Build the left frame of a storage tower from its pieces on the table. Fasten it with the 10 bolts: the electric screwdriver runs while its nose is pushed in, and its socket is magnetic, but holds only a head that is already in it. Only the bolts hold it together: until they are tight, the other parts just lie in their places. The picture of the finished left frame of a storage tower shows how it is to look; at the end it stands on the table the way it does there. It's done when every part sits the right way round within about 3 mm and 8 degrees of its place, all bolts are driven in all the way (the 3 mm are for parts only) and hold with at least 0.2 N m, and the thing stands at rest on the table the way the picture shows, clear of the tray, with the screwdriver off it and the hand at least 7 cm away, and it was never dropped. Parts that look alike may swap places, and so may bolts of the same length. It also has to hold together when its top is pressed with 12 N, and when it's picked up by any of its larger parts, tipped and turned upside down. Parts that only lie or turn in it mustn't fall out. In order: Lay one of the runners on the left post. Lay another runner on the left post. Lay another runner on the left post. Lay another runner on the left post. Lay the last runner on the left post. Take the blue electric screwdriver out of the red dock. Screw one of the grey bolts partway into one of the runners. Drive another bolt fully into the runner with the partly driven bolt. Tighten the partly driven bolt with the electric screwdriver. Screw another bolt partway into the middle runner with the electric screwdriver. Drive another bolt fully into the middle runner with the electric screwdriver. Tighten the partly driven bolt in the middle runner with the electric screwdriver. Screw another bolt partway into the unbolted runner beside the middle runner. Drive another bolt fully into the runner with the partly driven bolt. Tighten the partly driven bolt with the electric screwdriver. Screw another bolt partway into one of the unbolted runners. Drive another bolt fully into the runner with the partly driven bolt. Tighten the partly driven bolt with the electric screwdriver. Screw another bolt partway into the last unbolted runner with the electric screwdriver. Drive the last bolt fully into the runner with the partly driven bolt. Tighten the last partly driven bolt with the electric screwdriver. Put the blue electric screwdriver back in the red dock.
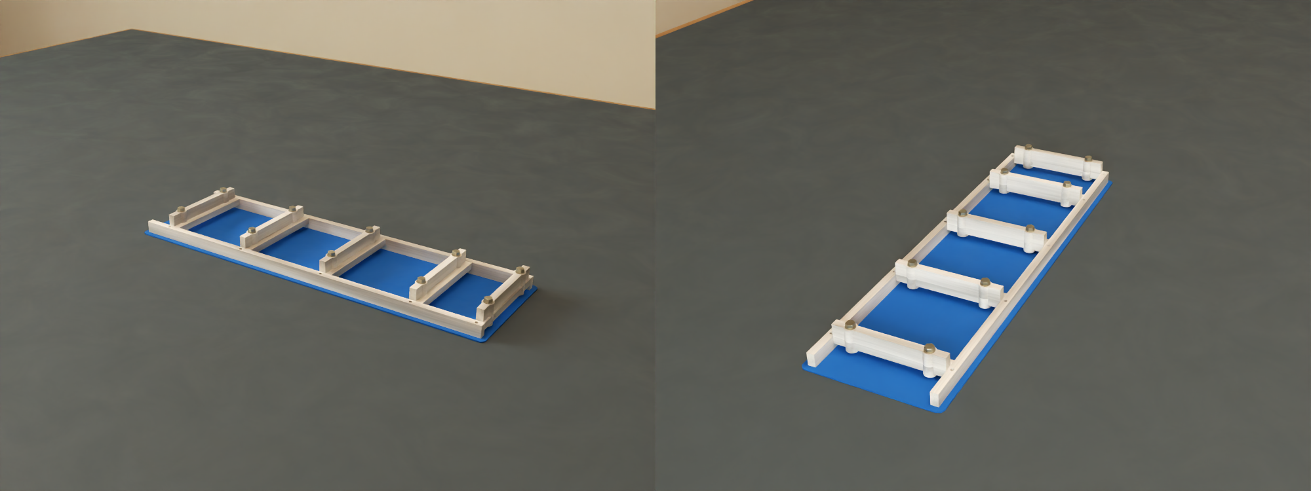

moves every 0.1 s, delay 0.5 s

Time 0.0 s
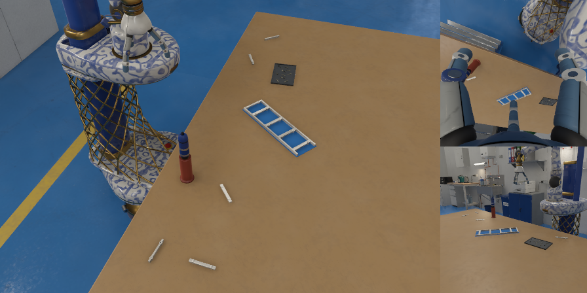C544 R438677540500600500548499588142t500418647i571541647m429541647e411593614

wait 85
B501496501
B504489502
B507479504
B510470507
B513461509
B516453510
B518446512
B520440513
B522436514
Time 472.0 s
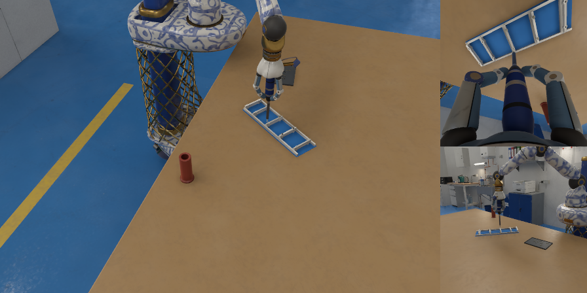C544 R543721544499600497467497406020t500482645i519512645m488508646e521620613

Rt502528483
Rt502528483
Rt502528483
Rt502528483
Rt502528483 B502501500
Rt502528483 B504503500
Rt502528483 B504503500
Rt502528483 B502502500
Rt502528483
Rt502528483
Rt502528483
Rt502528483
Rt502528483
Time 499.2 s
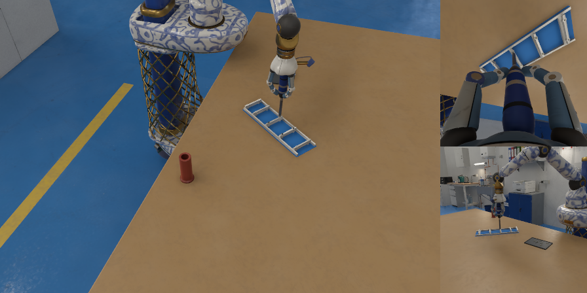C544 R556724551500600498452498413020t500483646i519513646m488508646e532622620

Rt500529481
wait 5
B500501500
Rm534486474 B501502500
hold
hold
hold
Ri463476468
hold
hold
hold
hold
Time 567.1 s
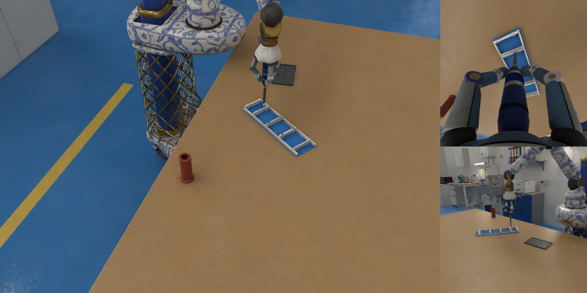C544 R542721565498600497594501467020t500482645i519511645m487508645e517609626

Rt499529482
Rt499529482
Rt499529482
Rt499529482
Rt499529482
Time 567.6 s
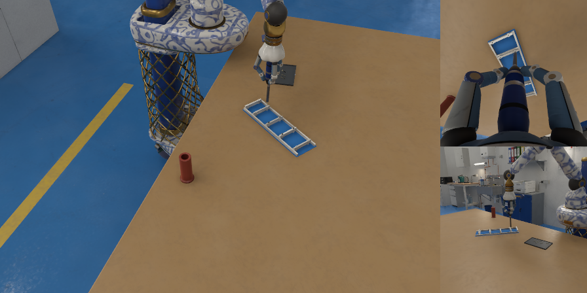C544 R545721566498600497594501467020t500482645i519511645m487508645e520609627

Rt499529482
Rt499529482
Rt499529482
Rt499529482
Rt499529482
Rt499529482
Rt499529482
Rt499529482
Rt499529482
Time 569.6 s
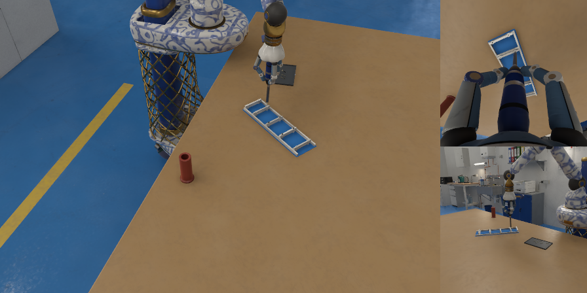C544 R545721566498600497594501467020t500482645i519511645m487508645e521609627

Rt499529482
Rt499529482
Rt499529482
Rt499529482
Rt499529482
Rt499529482
Rt499529482
Rt499529482
Rt499529482
Rt499529482
R500501500t499529482
R500503500t499529482
R500503500t499529482
R500502500t499529482
R500501501t499529482
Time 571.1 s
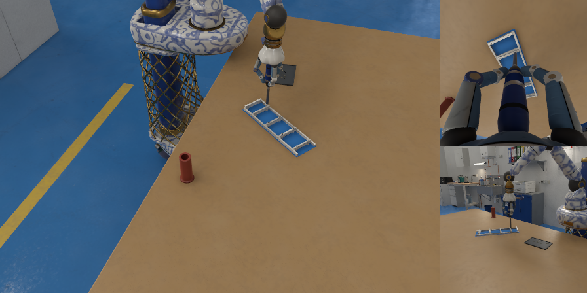C544 R545723566498600497594501467020t500482645i519511645m487508645e521611626

Rt499529482
R501500500t499529482
R501500499t499529482
R501500500t499529482
R501500501t499529482
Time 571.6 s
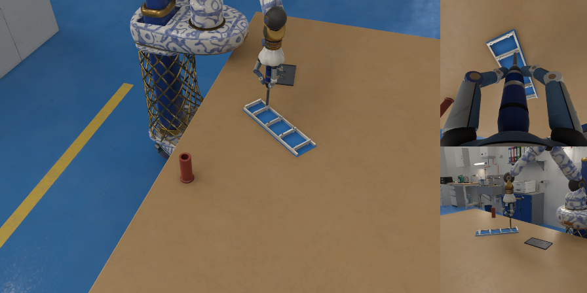C544 R545725566498600497594501467020t500482645i519511645m487508645e521612626

R499500502t499529482
Rt499529482
R498499501t499529482
R498500500t499529482
R498500499t499529482
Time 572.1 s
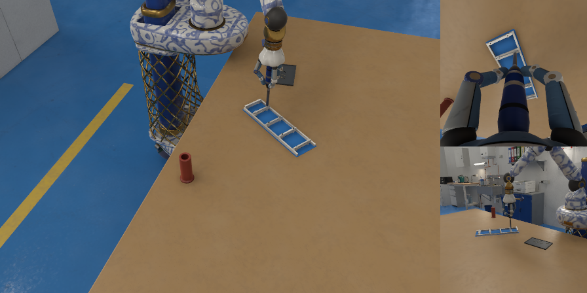C544 R546725566498600497594501467020t500482645i518511645m487508645e521612626

R499500498t499529482
R500500498t499529482
R501500499t499529482
R502500500t499529482
Rt499529482
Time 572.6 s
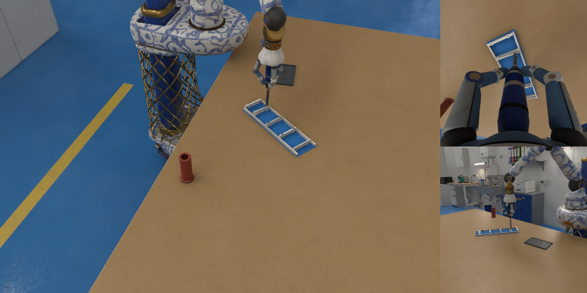C544 R545725566498600497594500467020t500482645i519511645m487508645e521612626

Rt499529482
R499499501t499529482
Rt499529482
Rt499529482
Rt499529482
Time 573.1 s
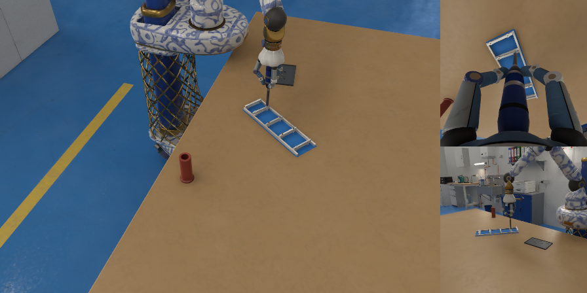C544 R546725566498600498594501467020t500482645i519511645m487508645e521612625

Rt499529482
Rt499529482e495500496
Rt499529482
Rt499529482
Rt499529482
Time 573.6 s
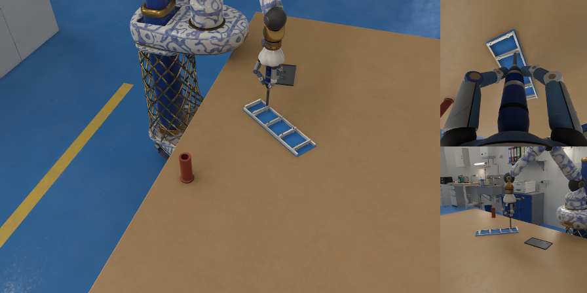C544 R545725566498600497594501467020t500482645i519511645m487508645e521612626

Rt499529482
Rt499529481
Rt499529481
Rt499529482
Rt499529482
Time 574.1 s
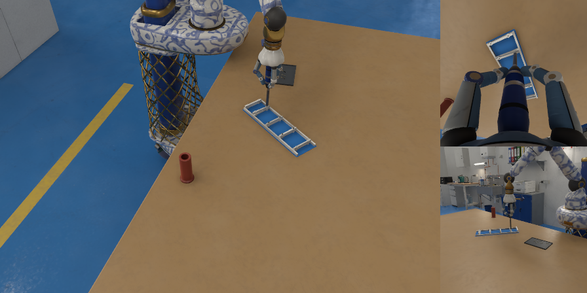C544 R545725566498600497594501467020t500482645i519511645m487508645e520612625

Rt499529481
Rt499529481
Rt499529481
Rt499529482
Rt499529482
Rt499529481
Rt499529481
Rt499529481
Rt499529481
Rt499529481
Rt499529481
Rt499529481
Rt499529481
Rt499529481
Rt499529481
Rt499529481
Rt499529481
Rt499529481m531481473
Rt499529481
R500501500t499529481
R500504500t499529481
R500507500t499529482e500508500
Rt499529482
Rt499529482
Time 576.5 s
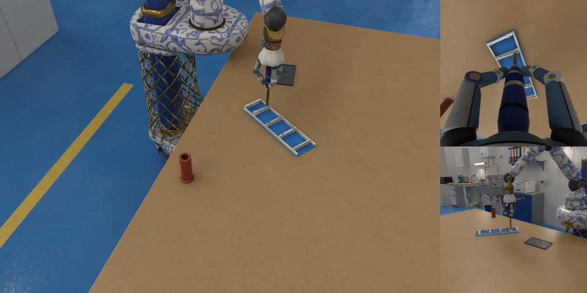C544 R545725566498600497594501467020t500482645i519511645m487508645e520612625

R500504500t500528483i465480473m532481472
hold
hold
Ri466479473
hold
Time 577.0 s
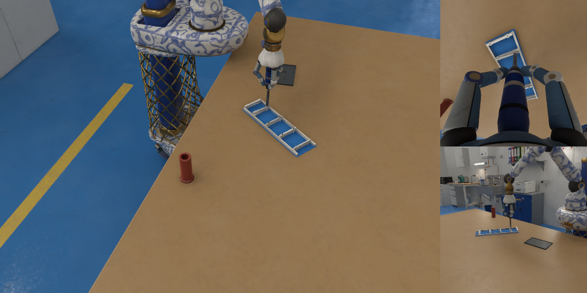C544 R545726566499600497594500467020t500482645i519511645m487508645e519613625

hold
hold
hold
hold
hold
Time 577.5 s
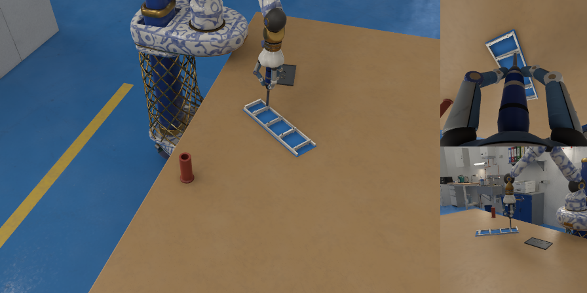C544 R545726566498600497594501467020t500482645i518511645m487508645e520613625

hold
hold
hold
hold
Ri466478474
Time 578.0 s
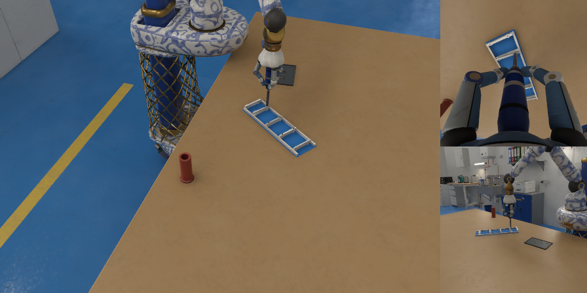C544 R545726566498600497594501467020t500482645i518511645m487508645e520613625

hold
hold
hold
hold
hold
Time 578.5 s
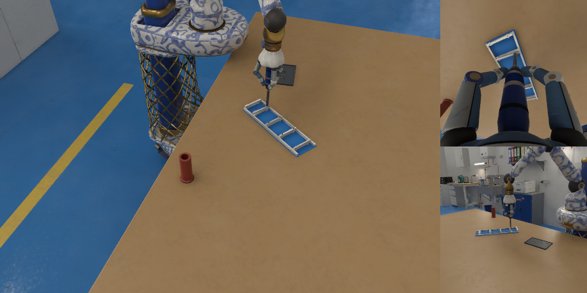C544 R545726566498600497594501467020t500482645i518511645m487508645e520613625

hold
hold
hold
hold
hold
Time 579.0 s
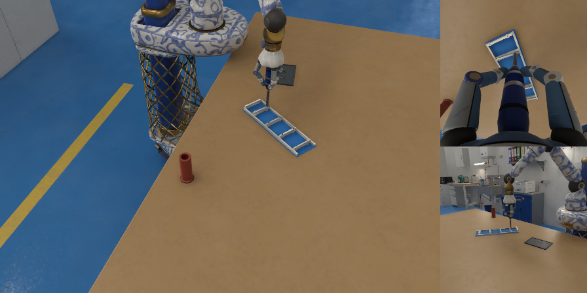C544 R546727566499600497594501467020t500482645i518511645m487508645e520613625

hold
hold
hold
hold
hold
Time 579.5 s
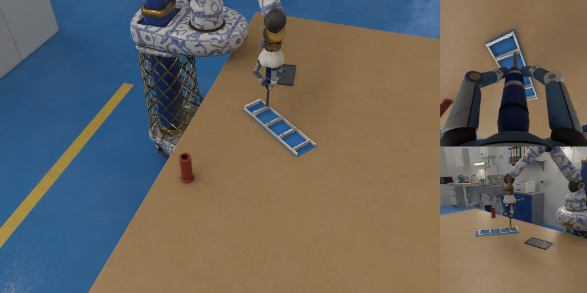C544 R546727566498600497594501467020t500482645i518511645m487508645e520614625

hold
hold
hold
hold
hold
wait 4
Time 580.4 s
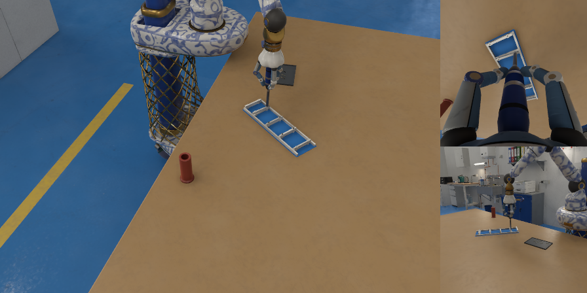C544 R546727566498600497594501467020t500482645i518511645m487508645e520614625

R500501500
R500501501499500501500i467477474
R502501505496500502500
R503502510491500504500
R505502516486500506500
R507503519483500507500
R508504521481500508500
R508504521481500508500
R507505521481500508500
R506505519482500508500
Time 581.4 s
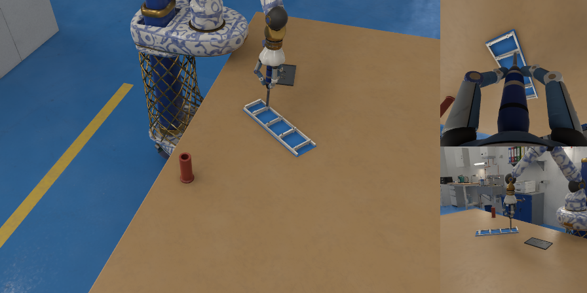C544 R546726568496600491594501467020t500482645i519511645m487508645e521612629

R504503513488500506500
hold
hold
hold
hold
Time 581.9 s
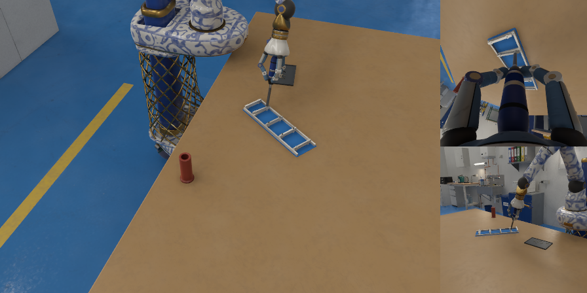C544 R549727576485592464594503467020t500482645i519511645m487508645e536611650

hold
hold
hold
hold
hold
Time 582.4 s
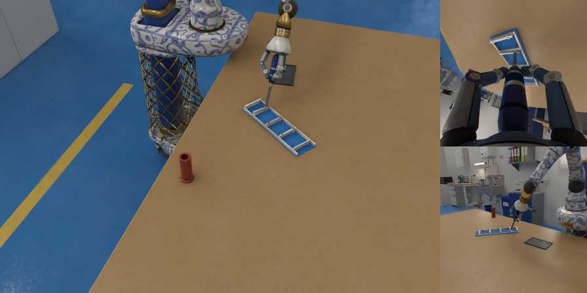C544 R551729580479585452594504466020t500482645i519511645m487508645e543614659

hold
hold
hold
R500498500
R500494500e500495500
R500491500
R500493500
R500497500
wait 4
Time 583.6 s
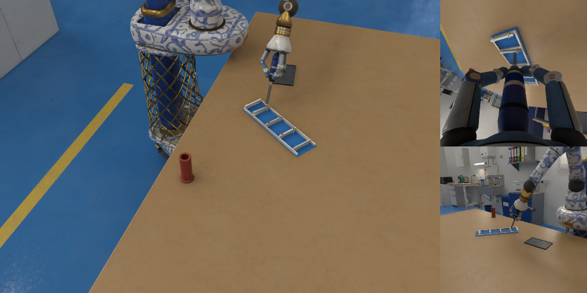C544 R551727580479585452594504466020t500482645i519511645m487508645e543613659

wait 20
R500499501
R501497504500501499500
R503494509500502498500
R504492515500505496500
R505491520501510494500
R505492521501517490500
R505492520502523486500
R504494518502527485500
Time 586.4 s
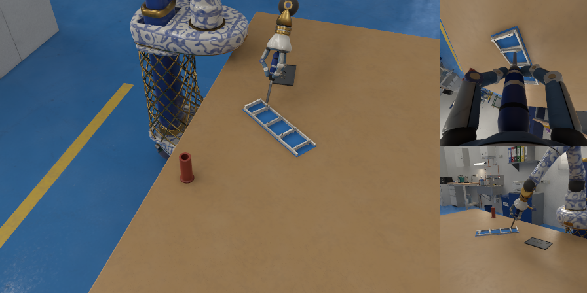C544 R551726580479585452594504466020t500482645i519511645m487508645e542612659

R504496517503529484500
R505497516503530485500
R505496515503530485500
R504496516504531486500
R503496516504531487500
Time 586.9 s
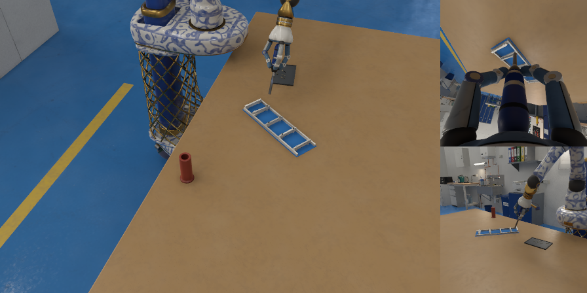C544 R554722590481588457583491445020t500482645i519511645m487508645e537608664

R503497516504531488500
R504498516504531489500
R504498516505532490500
R504497516506532491500
R504498516506532492500
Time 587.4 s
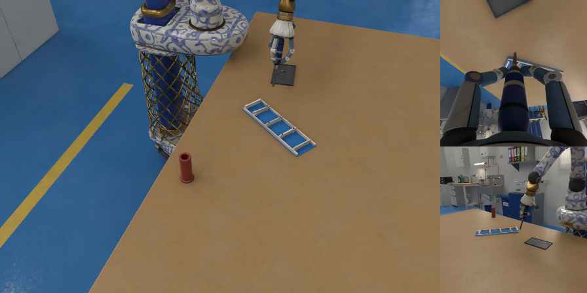C544 R557721599486594470538477410020t500482645i519511645m487508645e533605665

R505498516506532493500
R505498515506532494500
R505499516506532494500
R505500515506531495500
R504502514506528497500
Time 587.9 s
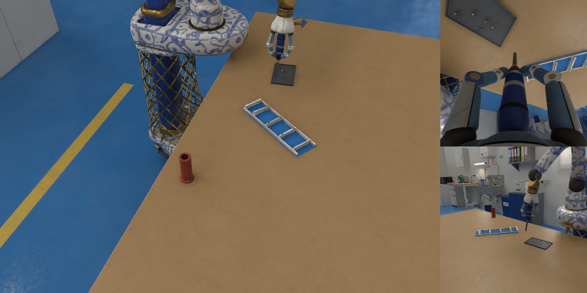C544 R559720607491598484479482404020t500482645i519511645m487508645e531604667

R504506511505522498500
R503511510504516499500
R502515507502509499500
R501515505
R500511503
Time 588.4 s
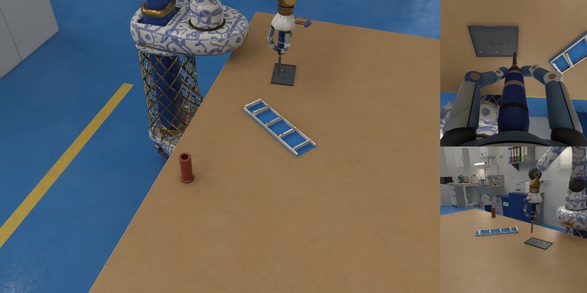C544 R563719616497600497428496431020t500482645i519511645m487508645e530604668

R501507503
R501503502
hold
hold
hold
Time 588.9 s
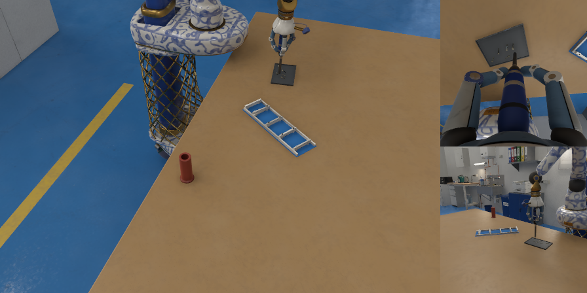C544 R564726620499600503413501451020t500482645i519511645m487508645e535606668

hold
hold
hold
hold
Rt500529482
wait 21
R501499499
R502499499
R504500499
R506501499
R506501499
R503502499
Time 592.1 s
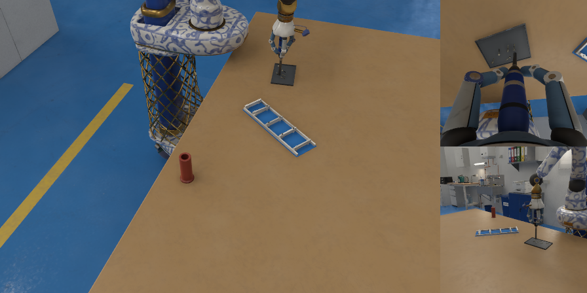C544 R565728621499600503413501451020t500482645i519511645m487508645e536607668

hold
R500500500
hold
hold
hold
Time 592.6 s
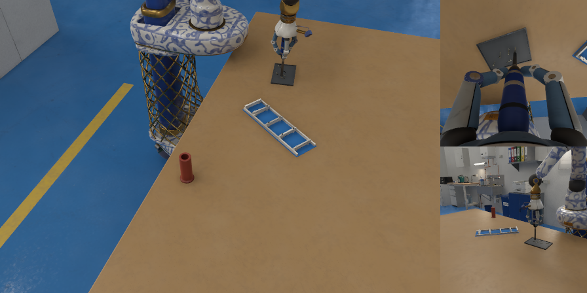C544 R567728620499600503413501451020t500482645i519511645m487508645e538608668

hold
R500500500
hold
R500501500
hold
R500501500
hold
R500500500
R499500500
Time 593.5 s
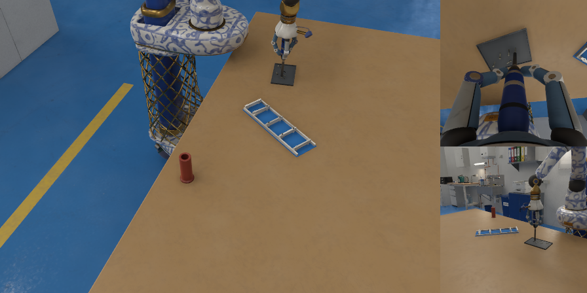C544 R567729620499600503413501451020t500482645i519511645m487508645e539609667

hold
R500499500
hold
hold
hold
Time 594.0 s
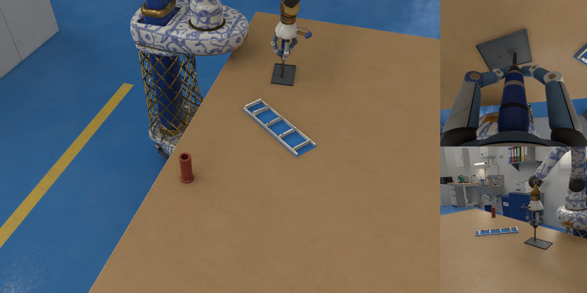C544 R567730620499600503413501451020t500482645i519511645m487508645e539609667

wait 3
R500499500500499500500
R501500499500495500500
R503500499500490500500
R505500499500486500500
R506500498500483500500
R506500498500481500500
R506500499500481500500
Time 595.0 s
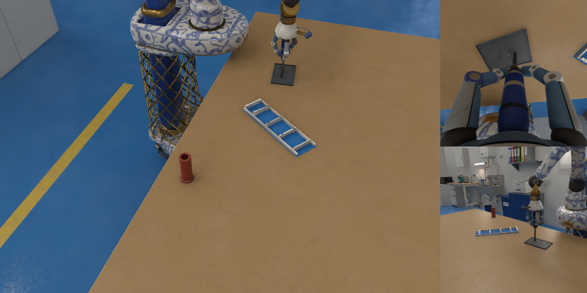C544 R567730620499600503413501450020t500482645i519511645m487508645e539609667

R506500499500481500500
R507500500500481500500
R507500502500481500500
R506500507500483500500
R506500513500484500500
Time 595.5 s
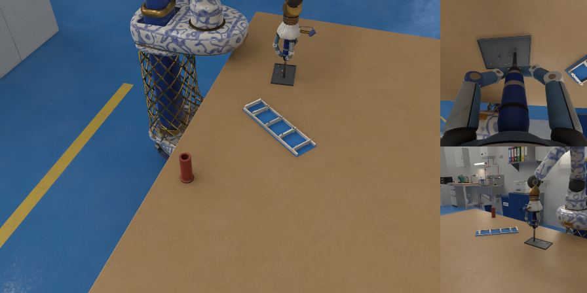C544 R569730620498600503426501432020t500482645i519511645m487508645e539609665

R506500517500484500500
R506500518501484500500
R506500518501484500500
R506500518500484500500
R506500519500485500500
